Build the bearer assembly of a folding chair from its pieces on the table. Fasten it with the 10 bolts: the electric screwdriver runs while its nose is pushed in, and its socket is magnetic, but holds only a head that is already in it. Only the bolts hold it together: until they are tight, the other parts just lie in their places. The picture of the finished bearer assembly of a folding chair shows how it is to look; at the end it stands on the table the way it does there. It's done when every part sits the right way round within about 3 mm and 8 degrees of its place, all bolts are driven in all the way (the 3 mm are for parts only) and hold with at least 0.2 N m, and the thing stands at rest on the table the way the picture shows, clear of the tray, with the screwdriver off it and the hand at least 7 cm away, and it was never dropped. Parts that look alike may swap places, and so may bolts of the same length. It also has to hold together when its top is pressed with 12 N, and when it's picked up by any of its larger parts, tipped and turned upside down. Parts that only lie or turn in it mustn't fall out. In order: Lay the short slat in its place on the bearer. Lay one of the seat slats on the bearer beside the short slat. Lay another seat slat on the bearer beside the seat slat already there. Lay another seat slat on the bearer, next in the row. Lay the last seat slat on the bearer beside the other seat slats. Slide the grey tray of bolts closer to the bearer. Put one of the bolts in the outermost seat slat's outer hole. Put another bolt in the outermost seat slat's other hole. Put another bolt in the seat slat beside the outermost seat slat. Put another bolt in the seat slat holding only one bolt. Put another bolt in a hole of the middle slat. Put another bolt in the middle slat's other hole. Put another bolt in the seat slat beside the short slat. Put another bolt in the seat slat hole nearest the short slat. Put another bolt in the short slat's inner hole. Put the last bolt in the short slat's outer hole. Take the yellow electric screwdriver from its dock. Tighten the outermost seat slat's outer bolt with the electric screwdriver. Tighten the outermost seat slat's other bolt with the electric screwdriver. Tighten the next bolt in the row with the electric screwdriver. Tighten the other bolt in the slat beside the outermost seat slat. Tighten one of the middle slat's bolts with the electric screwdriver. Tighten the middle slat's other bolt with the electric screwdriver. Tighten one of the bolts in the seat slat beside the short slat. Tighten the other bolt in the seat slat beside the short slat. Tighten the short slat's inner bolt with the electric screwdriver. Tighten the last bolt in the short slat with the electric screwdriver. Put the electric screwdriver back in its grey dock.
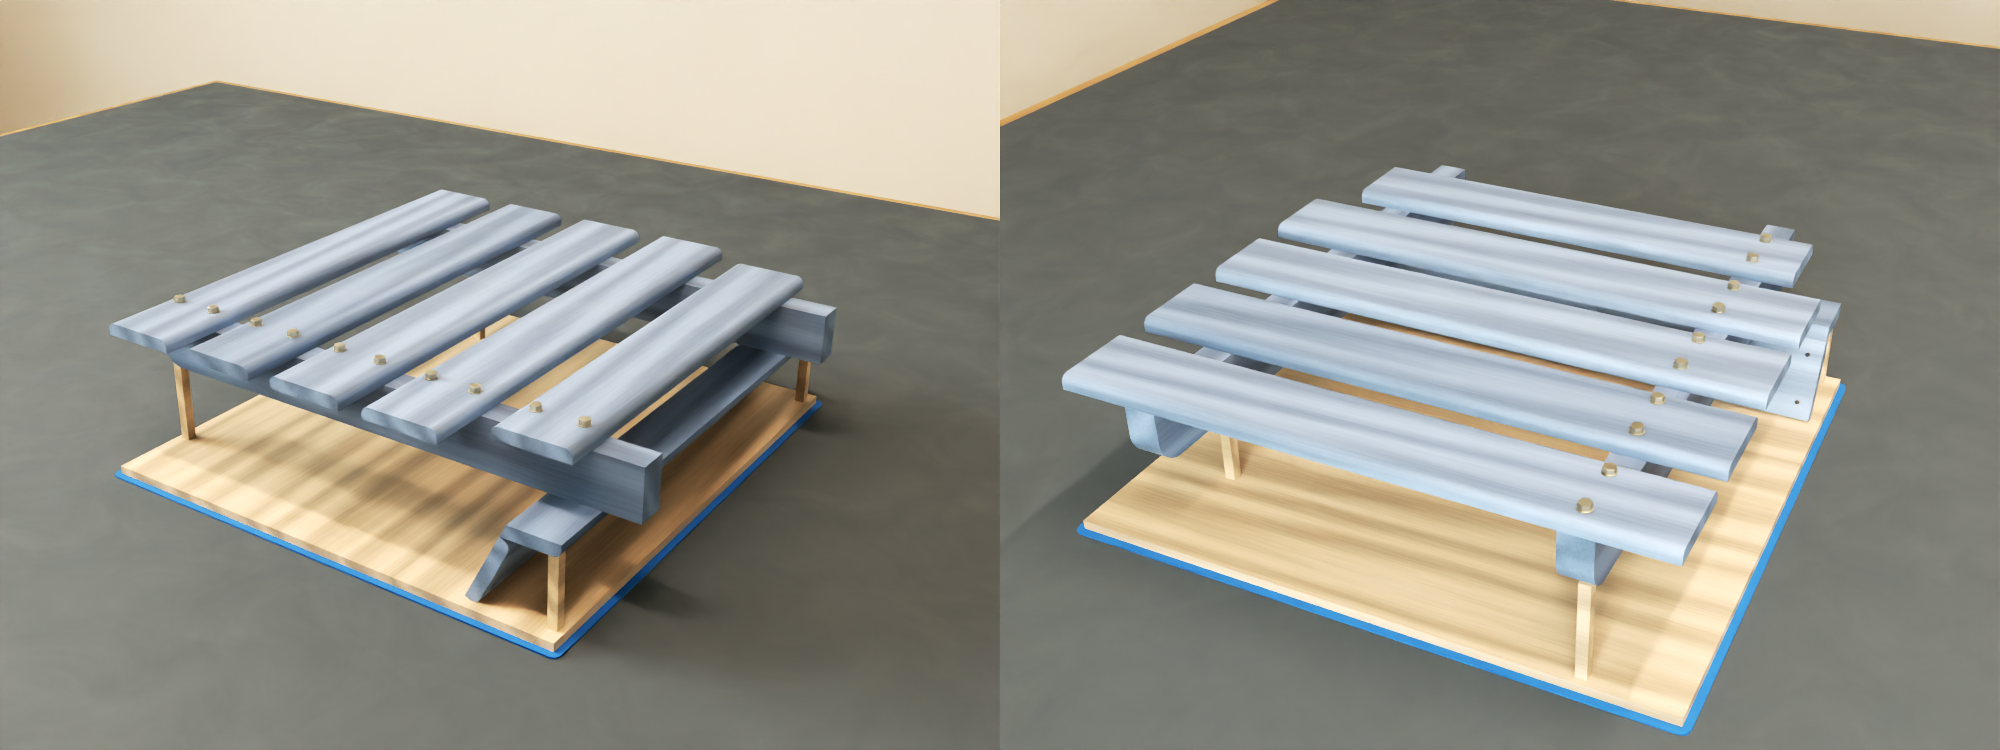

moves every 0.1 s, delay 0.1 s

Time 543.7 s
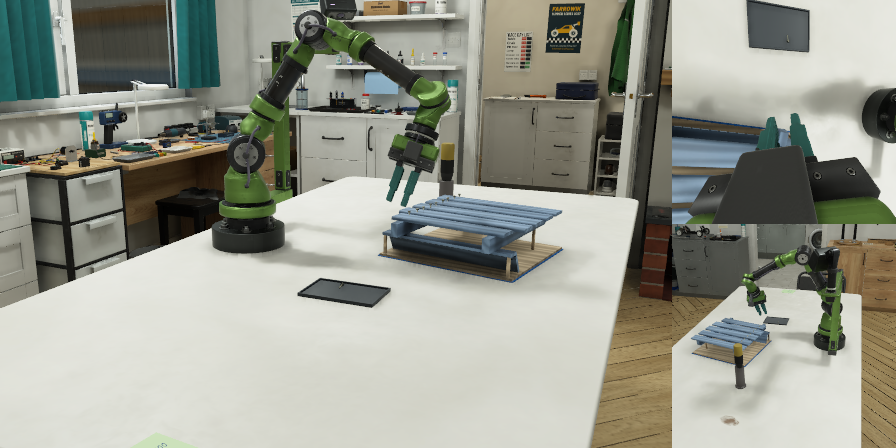C514 R530578591465591476406468516020e488490637

R486507485505471509500
R486506485505471509500
R486505484504471510500
R486505484504471511500
R487504484504472511500
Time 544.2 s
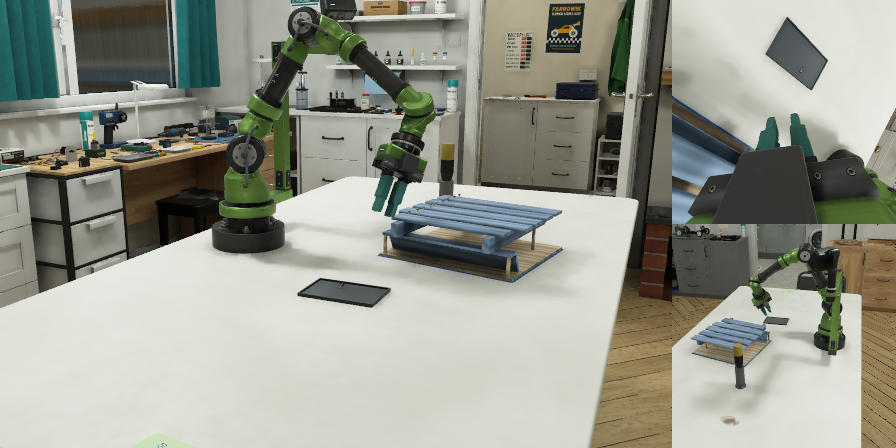C514 R522581583466587465420454463020e485488635

R487504484504472512500
R488504484504472513500
R489505484504472513500
R489507485504473514500
R489509486504473515500
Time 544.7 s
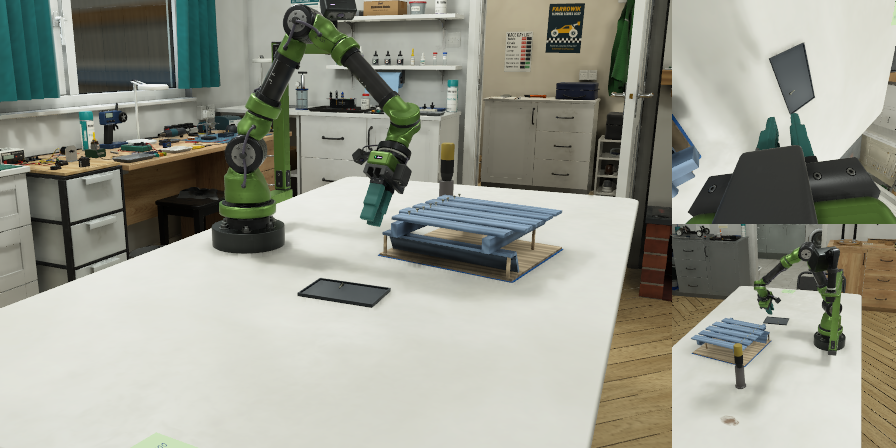C514 R515584574467583455462444426020e483487632

R489510487504474515500
R489511487504474515500
R490512488503474516500
R491513488503475517500
R492512489503475518500
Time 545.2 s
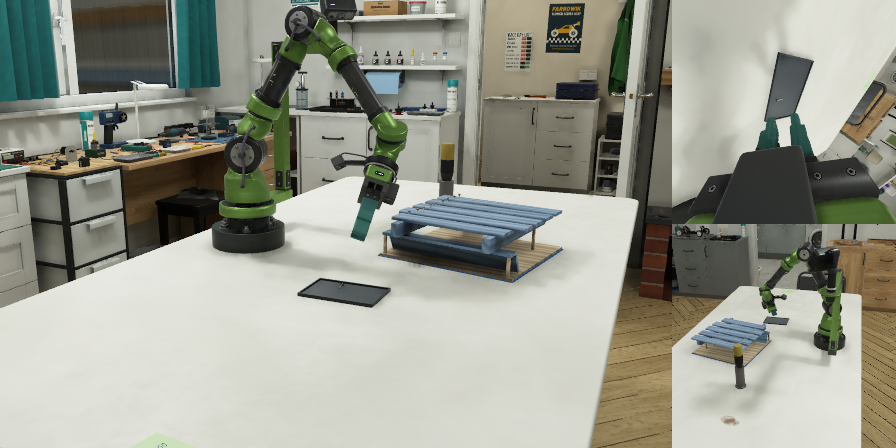C514 R509590567468577445518448417020e486489631

R492512489503475518500
R492512489503476519500
R492511489503477519500
R491511490503477520500
R491511490503477520500
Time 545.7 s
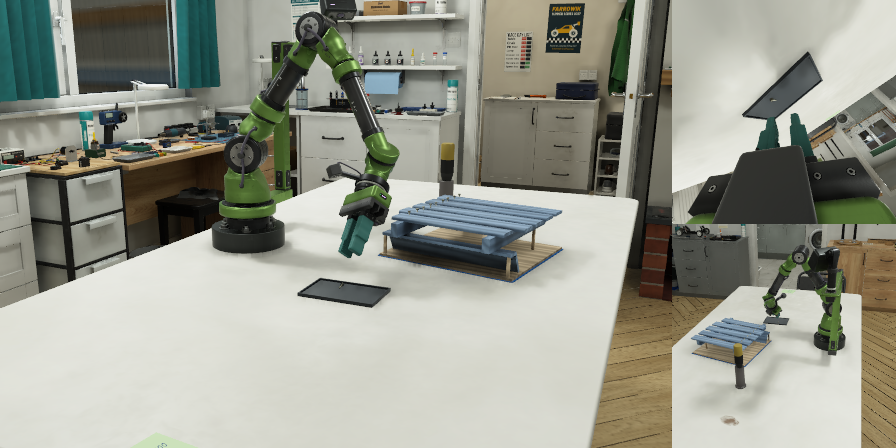C514 R505596561469570435568469434020e492492629

R493512491503479519500
R494512492503482517500
R495511493502486513500
R497510495501491509500
R499507497500495505500
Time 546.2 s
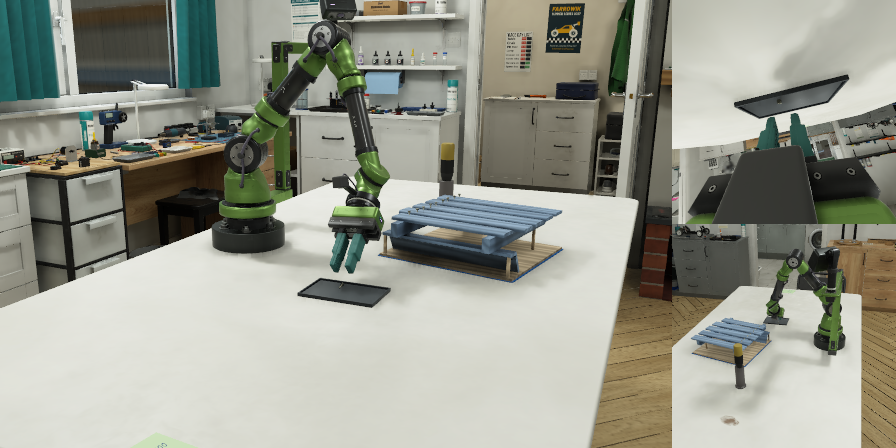C514 R501602557471564429592497460020e499498628

R500504499500498502500
R500502500
R500501500
hold
hold
hold
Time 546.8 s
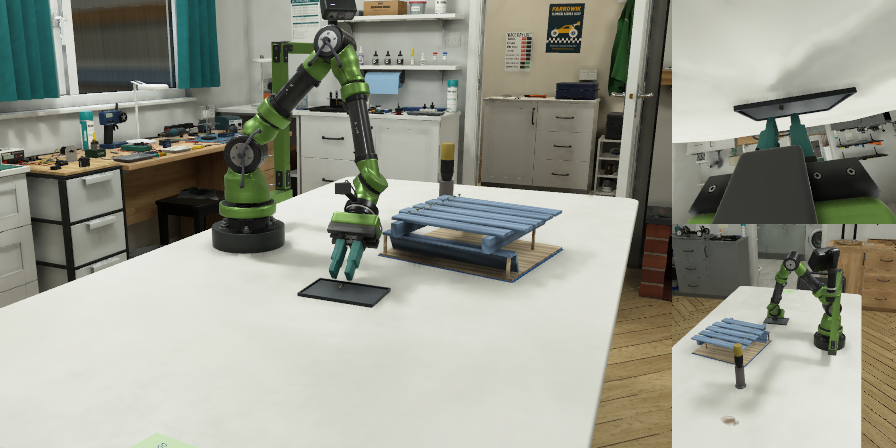C514 R501604556471563428593500463020e500499628

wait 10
R500501500500500500491
R500504500500501500500
R500506500
R500505500
R501504500
R500503500
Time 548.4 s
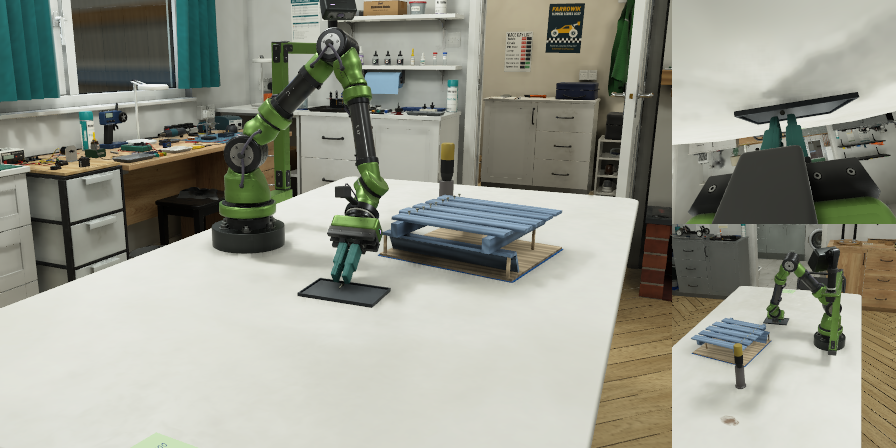C514 R501606556471563428592500462011e502500628

R500503500
R499503500
R500502500
R500501500
hold
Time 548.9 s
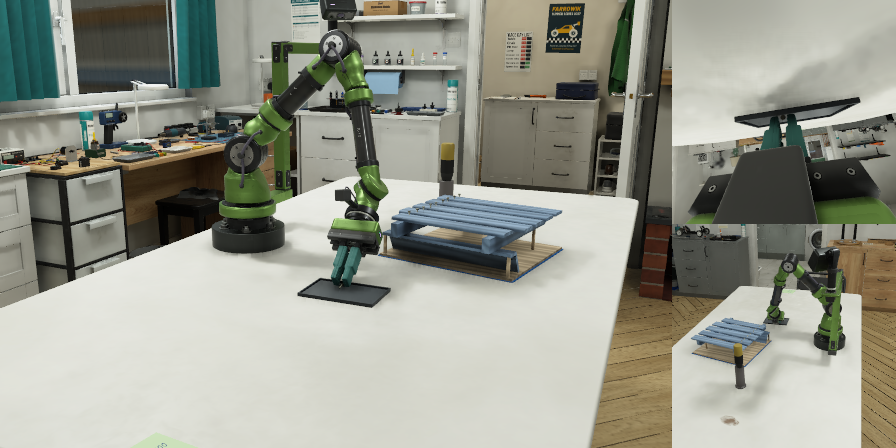C514 R501607556471563428592499462011e503501628

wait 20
R500501500500500500489
hold
hold
hold
hold
hold
hold
R500500501501500500500
R501498501
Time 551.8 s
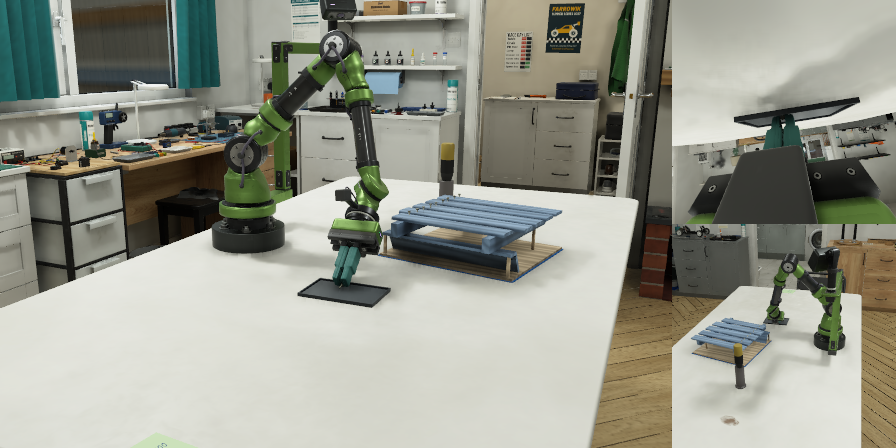C514 R501607556471563428592499462006e503501628

R503493502503500499500
R506486504505500498500
R511478508509500496500
R517471513513500495500
R521467516517500494500
